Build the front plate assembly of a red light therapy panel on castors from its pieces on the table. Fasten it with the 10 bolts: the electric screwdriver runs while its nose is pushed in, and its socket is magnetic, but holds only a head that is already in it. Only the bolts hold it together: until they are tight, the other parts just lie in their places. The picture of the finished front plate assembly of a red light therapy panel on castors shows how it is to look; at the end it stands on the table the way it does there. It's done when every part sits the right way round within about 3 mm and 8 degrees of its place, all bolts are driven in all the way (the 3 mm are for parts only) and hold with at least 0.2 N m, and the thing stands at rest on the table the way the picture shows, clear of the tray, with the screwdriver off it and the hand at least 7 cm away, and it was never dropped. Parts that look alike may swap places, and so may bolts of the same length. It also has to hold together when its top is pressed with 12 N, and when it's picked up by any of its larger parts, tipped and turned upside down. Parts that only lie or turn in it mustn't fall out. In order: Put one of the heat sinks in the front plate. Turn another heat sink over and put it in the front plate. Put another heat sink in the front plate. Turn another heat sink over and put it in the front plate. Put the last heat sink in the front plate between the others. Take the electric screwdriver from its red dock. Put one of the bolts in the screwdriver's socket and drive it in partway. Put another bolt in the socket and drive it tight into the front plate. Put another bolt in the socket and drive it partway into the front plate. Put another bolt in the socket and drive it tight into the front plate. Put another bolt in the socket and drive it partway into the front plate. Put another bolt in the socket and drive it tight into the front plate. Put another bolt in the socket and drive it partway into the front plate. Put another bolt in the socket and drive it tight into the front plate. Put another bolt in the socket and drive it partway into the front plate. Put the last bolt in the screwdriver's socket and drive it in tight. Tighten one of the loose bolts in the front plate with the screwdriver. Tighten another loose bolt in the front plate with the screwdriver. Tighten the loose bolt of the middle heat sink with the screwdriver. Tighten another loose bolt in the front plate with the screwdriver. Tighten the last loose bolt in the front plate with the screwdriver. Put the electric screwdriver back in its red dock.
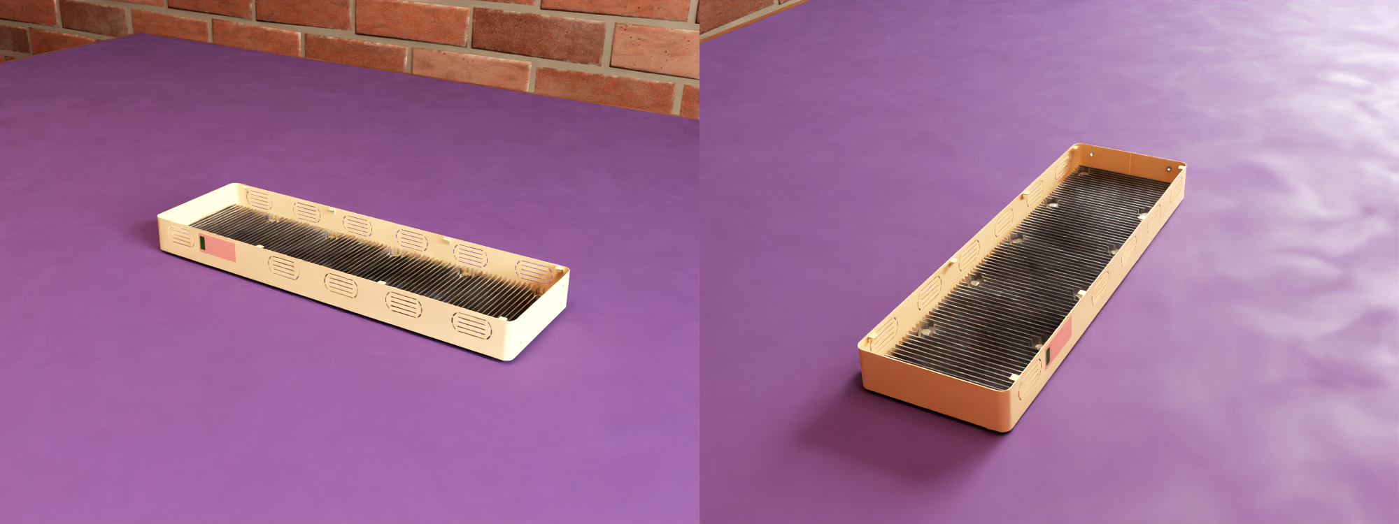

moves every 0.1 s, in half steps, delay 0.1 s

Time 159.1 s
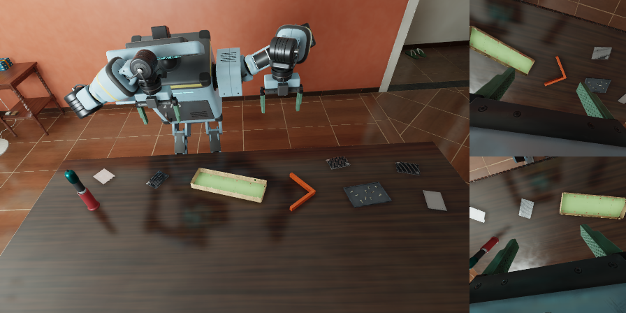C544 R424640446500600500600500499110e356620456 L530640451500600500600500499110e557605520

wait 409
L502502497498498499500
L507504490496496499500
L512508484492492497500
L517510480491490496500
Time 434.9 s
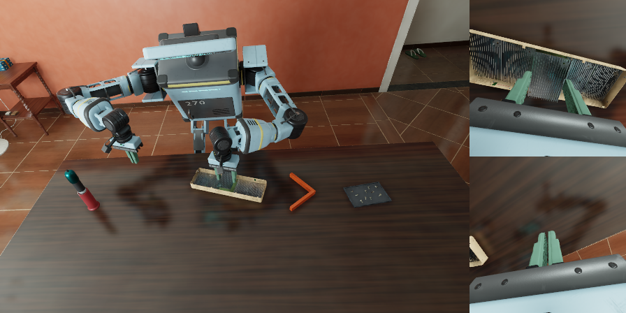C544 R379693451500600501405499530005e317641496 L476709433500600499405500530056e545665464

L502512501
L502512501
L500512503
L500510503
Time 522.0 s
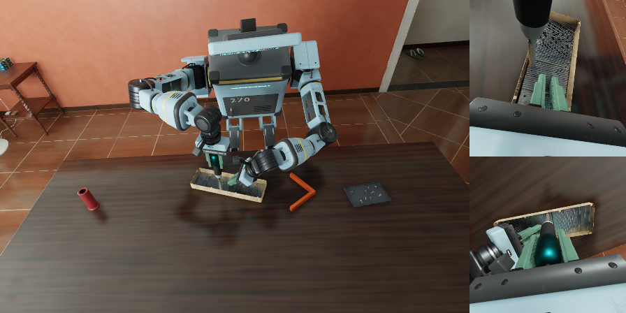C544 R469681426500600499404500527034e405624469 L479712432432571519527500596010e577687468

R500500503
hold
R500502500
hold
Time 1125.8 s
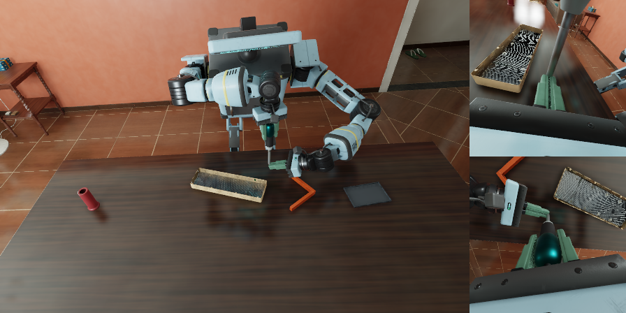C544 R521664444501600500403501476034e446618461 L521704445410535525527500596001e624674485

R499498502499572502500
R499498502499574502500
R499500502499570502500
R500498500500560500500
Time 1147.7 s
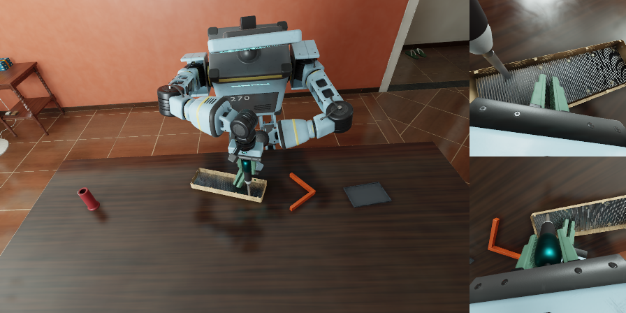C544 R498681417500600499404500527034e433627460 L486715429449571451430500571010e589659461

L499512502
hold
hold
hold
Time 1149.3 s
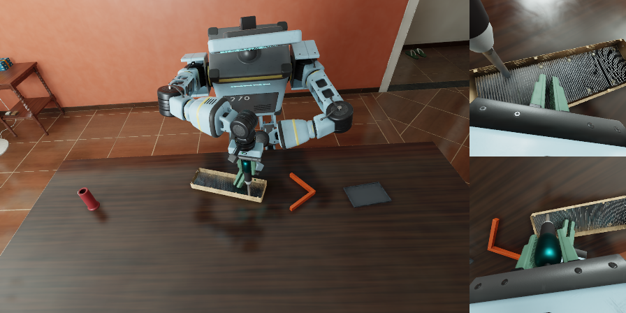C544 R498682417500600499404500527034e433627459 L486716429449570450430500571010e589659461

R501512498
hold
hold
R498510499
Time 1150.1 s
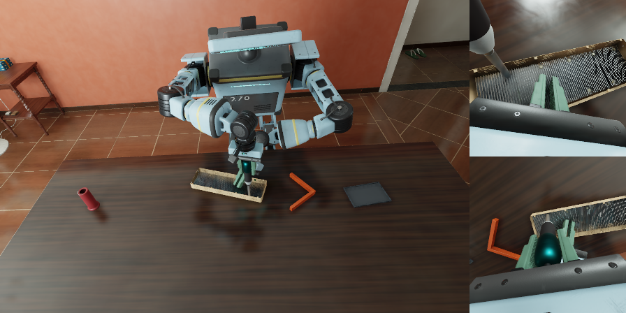C544 R498682417500600499404500527034e433628459 L486716429449570450430500571010e589659461

hold
R500512500
hold
hold
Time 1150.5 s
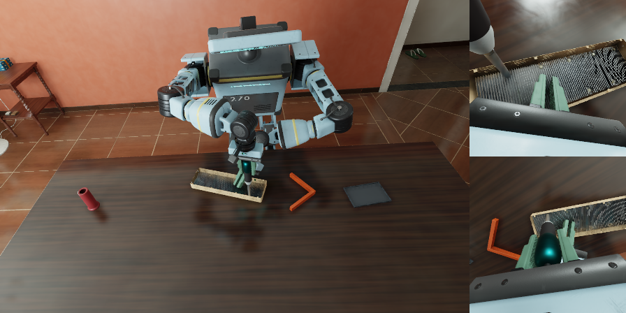C544 R498682417500600499404500527034e433628459 L486716429449570450430500571010e589659461

R500512497
hold
hold
R500512500
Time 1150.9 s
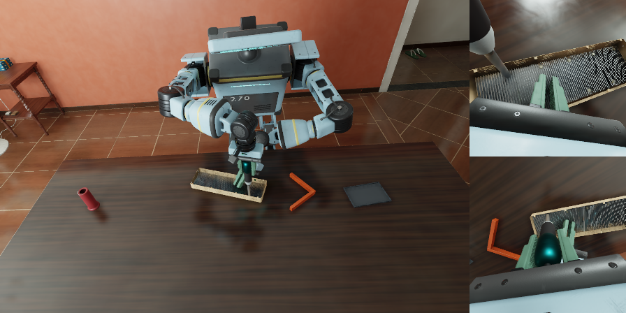C544 R498683417500600499404500527034e434628459 L486716429449570450430500571010e589659461

hold
hold
hold
hold
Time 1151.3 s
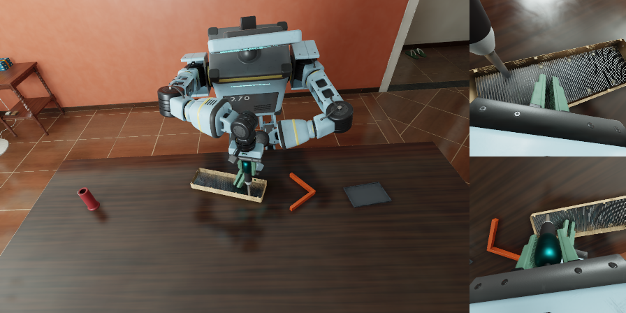C544 R498683417500600499404500527034e433628459 L486716429449570450430500571010e589659461

R498512499
hold
hold
hold
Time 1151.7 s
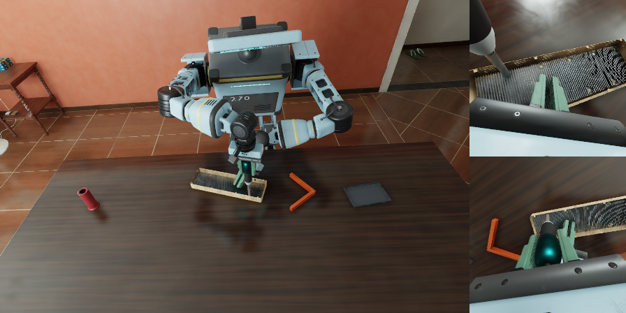C544 R498683417500600499404500527034e433628459 L486716429449570450430500571010e589659461

R501512498
hold
hold
R498512499
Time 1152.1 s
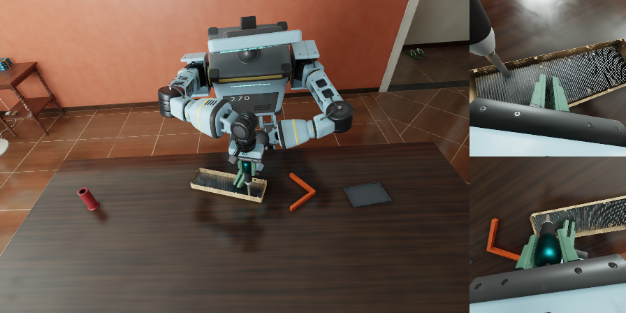C544 R498683417500600499404500527034e434628459 L486716429449570450430500571010e589659461

hold
hold
Re495568489
hold
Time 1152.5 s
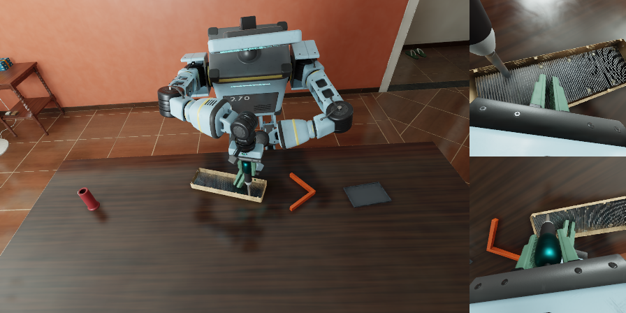C544 R498683417500600499404500527034e433628459 L486716429449570450430500571010e589659461

hold
hold
hold
L501512498
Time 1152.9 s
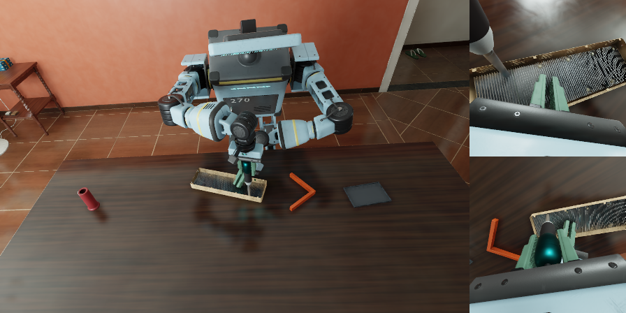C544 R498683417500600499404500527034e433636458 L486716430449570450430500572010e589660460

R498508499
R498504499
R500498500
R500494500
R500492500
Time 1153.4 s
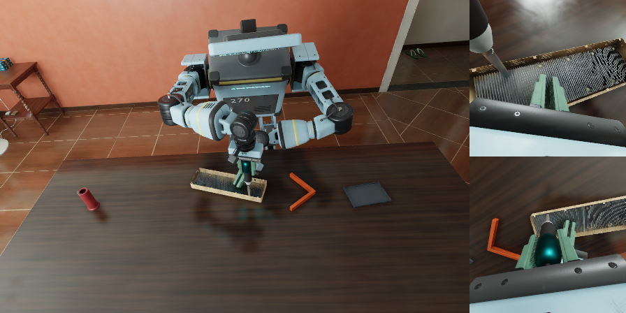C544 R498682417500600499404500527034e433635458 L486716430449570450430500572010e589660460

R500490500
hold
hold
hold
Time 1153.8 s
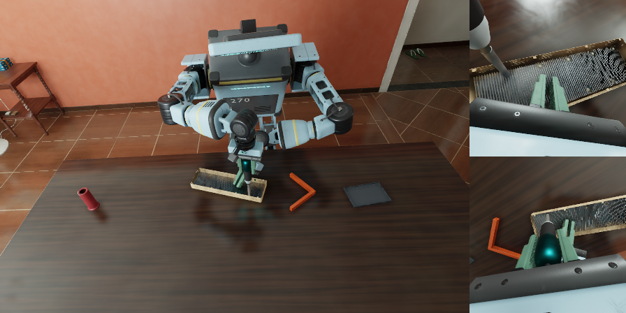C544 R498681417500600499404500527034e433635458 L486716430449570450430500572010e589660460

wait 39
R500494497 L502508497
R500488497 L502502497
R507478505 L500492497501494498500
R517468514 L496478499500488500500
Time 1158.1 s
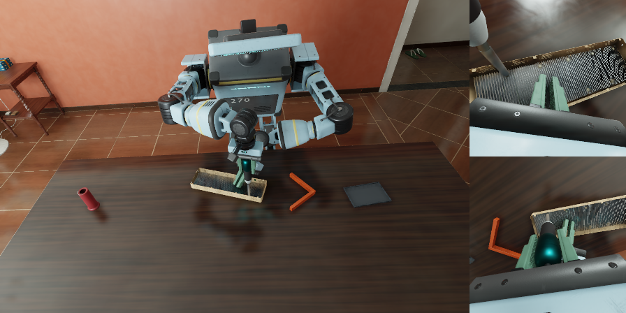C544 R498680417500600499404500527034e433634458 L486716429449571451430500572010e589659460

R530462526 L488470504500480500500
R545462537 L480470503500468500500
R552472544 L480482503500464500500e441500490
R553484547 L482498504500466500500
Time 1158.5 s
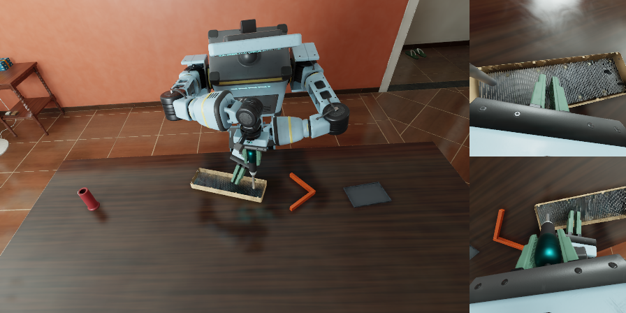C544 R505673422500600499404500527034e437630459 L483710430458571443420500560010e583659459

R542498537 L488512504498476499500
R528508522 L492522501498486499500
R515514510 L496522499
R505516503 L498518499
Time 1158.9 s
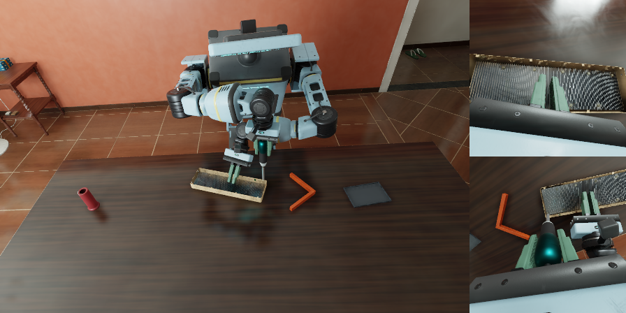C544 R514672430500600499404500527034e443629459 L480712430469571436410500544010e573662458

R502510501 L500510500
hold
R500498500
hold
hold
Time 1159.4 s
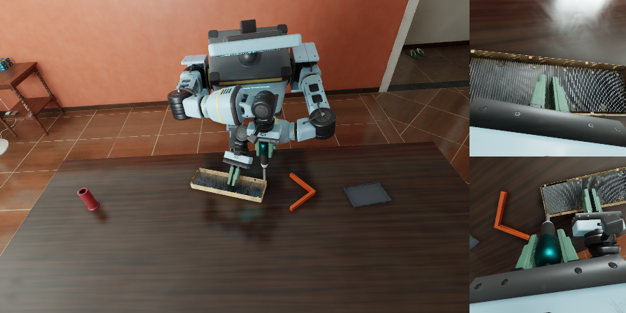C544 R515674430500600499404500527034e443630458 L480714430469571436410500543010e573663459

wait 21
L500502500
L500506503
L500510503
L500514503
L500512503
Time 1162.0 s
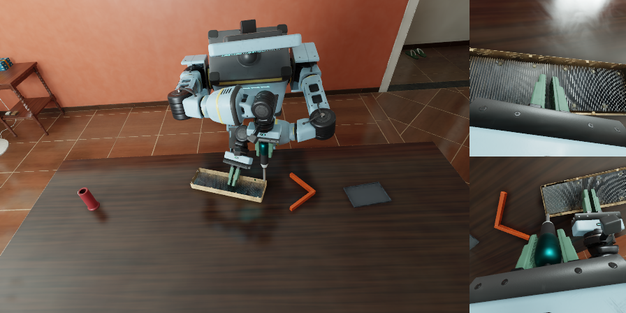C544 R515674430500600499404500527034e443630458 L480716430469570436410500543010e573664459

hold
hold
hold
hold
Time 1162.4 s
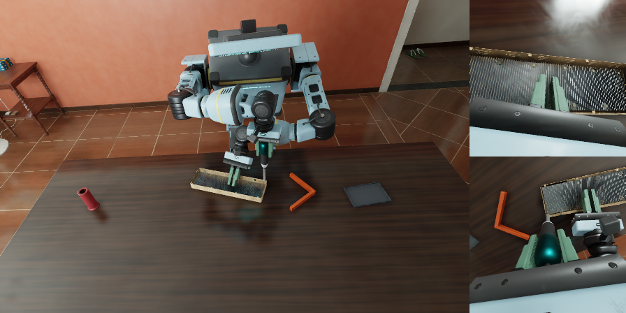C544 R515674431500600499404500527034e443630458 L480716431469570435410500543010e573665459

hold
R497502498
R495508494
R495512494
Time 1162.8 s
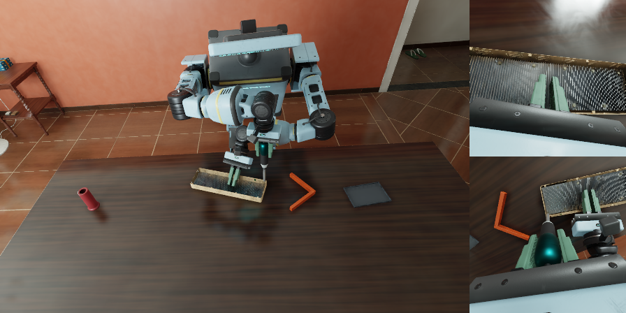C544 R514675430500600499404500527034e443631458 L480716431469570435410500543010e573665459

R497512498
R498512499
R501512498
R503510500
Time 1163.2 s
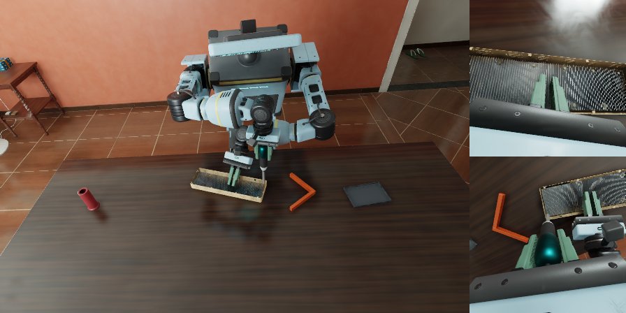C544 R514678430500600499404500527034e442632458 L480716431469570435410500543010e573665459

R504510501
R504508501
R503506500
R500506500
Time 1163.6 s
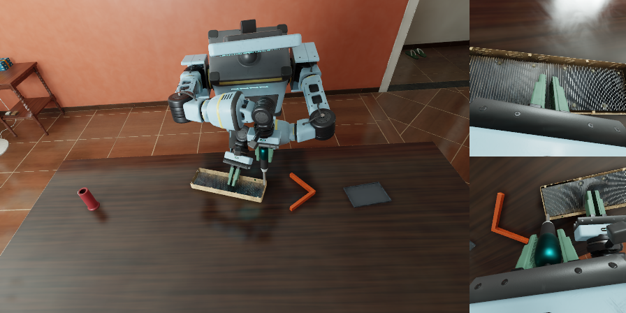C544 R515680430500600499404500527034e443634458 L480716431469570435410500543010e573665459

R498504499
R498502499
R498502499
hold
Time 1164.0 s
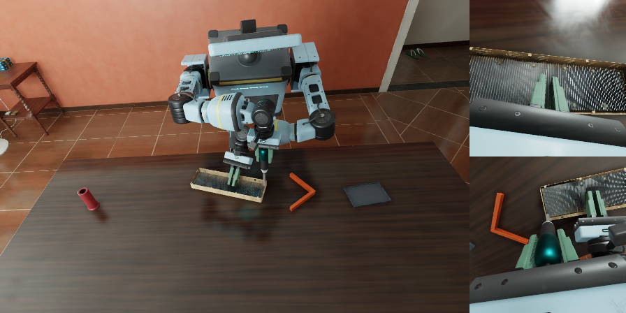C544 R514681430500600499404500527034e443634458 L480716431469570435410500543010e573665459

hold
hold
hold
hold
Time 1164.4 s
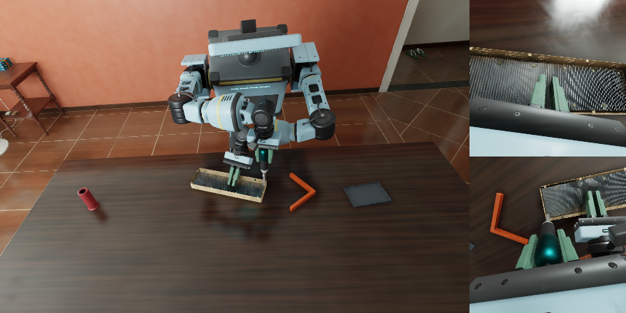C544 R514681430500600499404500527034e443634458 L480716431469570435410500543010e573665459

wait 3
R501500498
R501502498
R500506500
R500510500
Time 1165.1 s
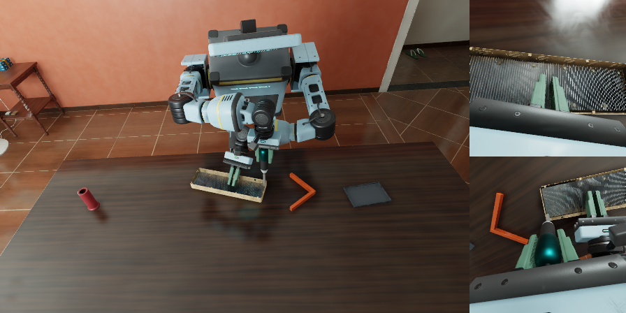C544 R514681430500600500404500527034e443634458 L480716431469570435410500543010e573665459

L501512498
R501508498
R501510498
hold
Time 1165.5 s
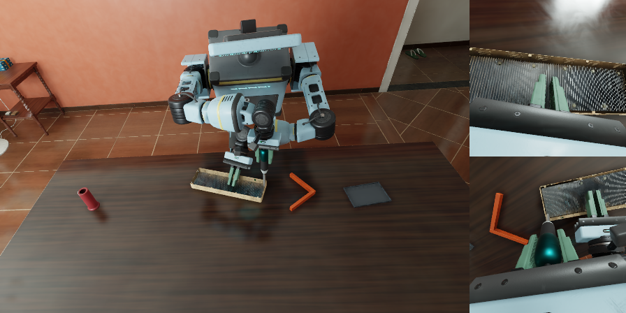C544 R515682430500600499404500527034e443635458 L480716430469570435410500543010e573665459

R500510500
hold
hold
R500510497
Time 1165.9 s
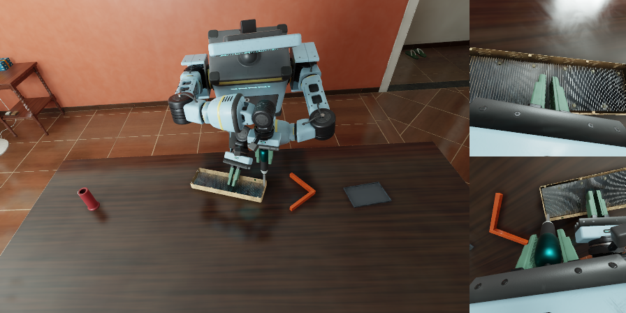C544 R514682430500600499404500527034e443635458 L480716430469570435410500543010e573665459

hold
R501510498
R500510500
hold
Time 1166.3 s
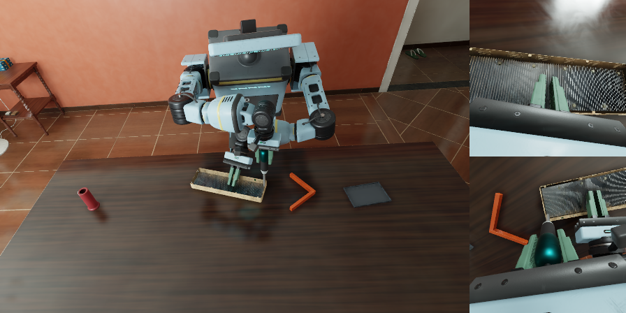C544 R514683430500600499404500527034e443635458 L480716431469570435410500543010e573665459

R500510497
R501512498
hold
hold
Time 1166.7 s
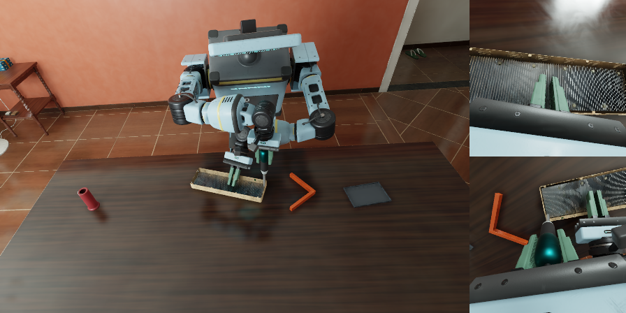C544 R514683430500600499404500527034e443635457 L480716431469570435410500543010e573665459

hold
hold
hold
hold
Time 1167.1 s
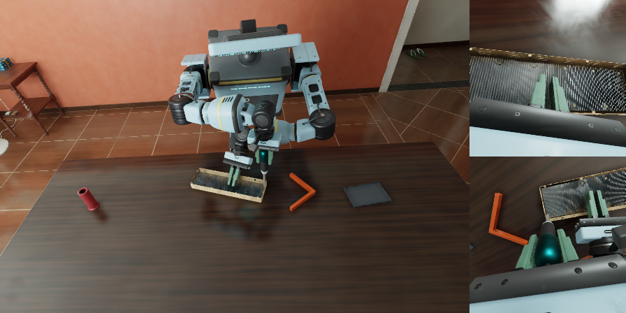C544 R515683430500600499404500527034e443635457 L480716431469570435410500543010e573665459

R500512497
hold
hold
hold
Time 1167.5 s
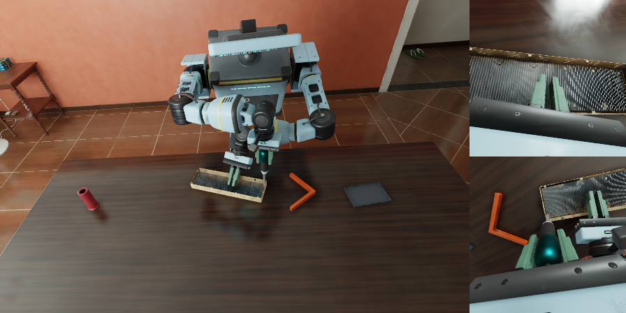C544 R514683430500600499404500526034e443635457 L480716431469570435410500543010e573665459

hold
Re498530496
hold
hold
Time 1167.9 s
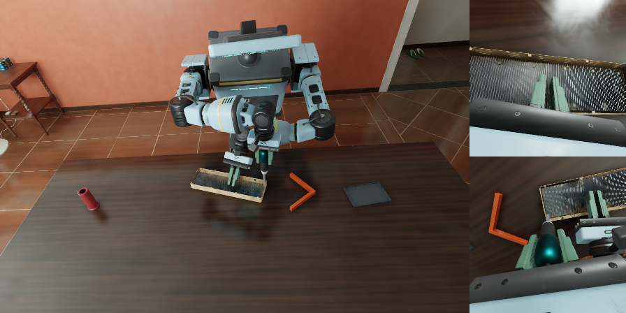C544 R514683430500600499404500527034e443637457 L480716431469569435410500543010e573665459

hold
hold
R500510500
R500508500
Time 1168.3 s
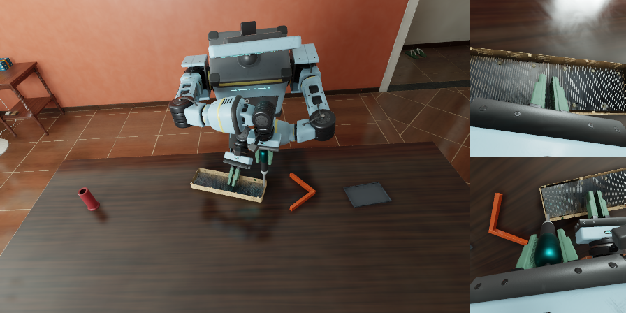C544 R514683430500600499404500527034e443638457 L480716431469570435410500543010e573666458

R500504500
R501498498
R501494498
R501492498
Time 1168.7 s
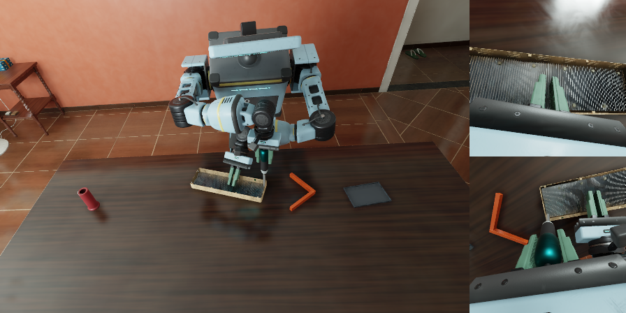C544 R515682430500600499404500527034e443638457 L480716431469570435410500543010e573666458

R498490499
R500488500 L502512501
hold
hold
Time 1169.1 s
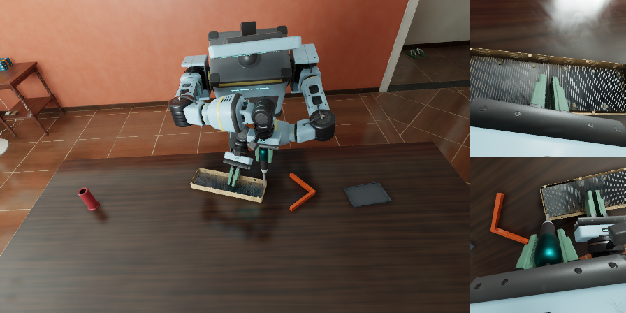C544 R514681430500600499404500527034e443637457 L480716431469570435410500543010e573665458

R500500497
hold
hold
hold
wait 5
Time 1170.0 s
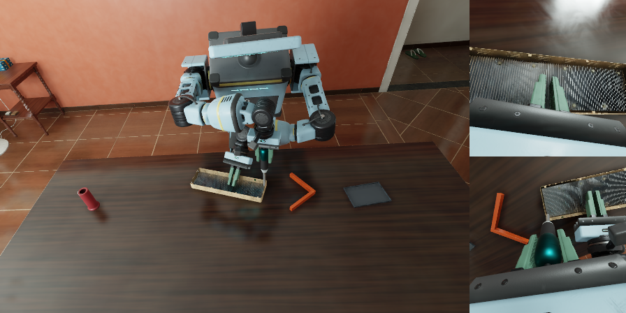C544 R514681430500600499404500527034e443637457 L480716431469570435410500543010e573665458

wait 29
R500496500
R500492500
R496486499
R488480496
R477476494
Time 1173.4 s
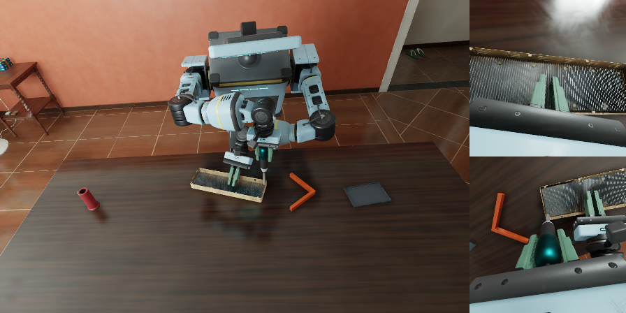C544 R514679430500600499404500527034e443636457 L480716431469570435410500543010e573666458

R464480492
R450484487
R441490483
R434496483
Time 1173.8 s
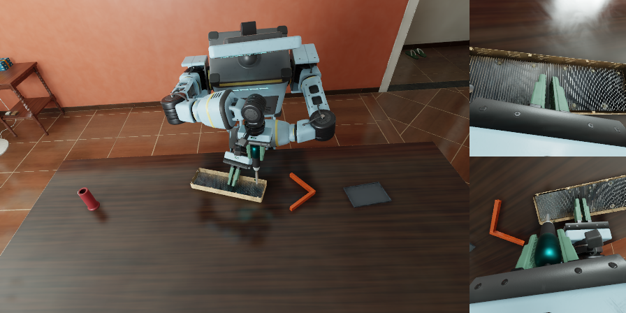C544 R505675427500600499404500527034e437635458 L480716431469570435410500543010e573666458

R431498483
R434496483
R443496484
R455496488
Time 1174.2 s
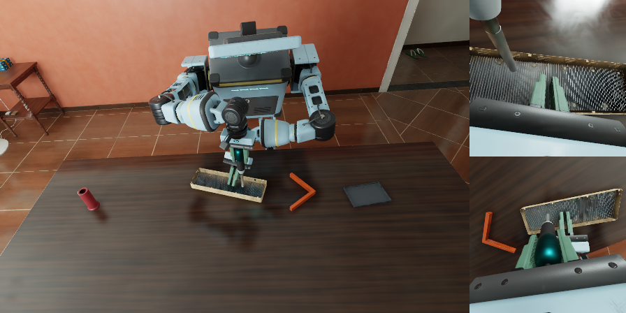C544 R490674424500600499404500527034e425635459 L480716431469570435410500543010e573666458

R470498491
R483500493
R492500497499500502500
hold
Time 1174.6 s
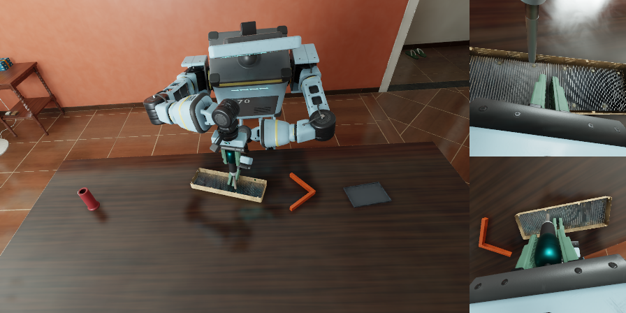C544 R485674422500600499404500527034e420636461 L480716431469570435410500543010e573666458

hold
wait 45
R500502497
R498508496
R498512496
